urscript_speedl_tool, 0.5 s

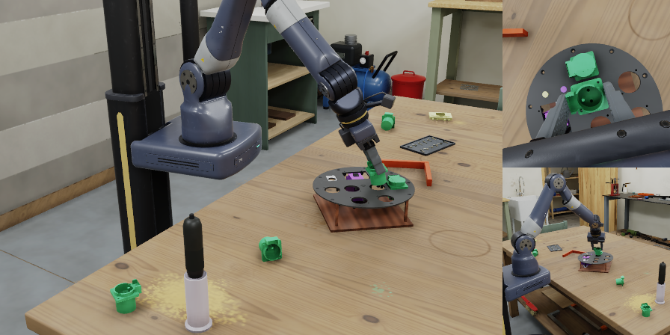R 279 530 1316, 43 90 5, 11 0 -99, 49. Base. Camera 652, -1 38 93, 100 2 0

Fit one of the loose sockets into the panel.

speedl(in_tool([-0.010, 0.000, 0.018, 0.00, 0.00, 0.00]), a=5)
rq_move(165)
set_base([0.000, 0.000, 0.000])
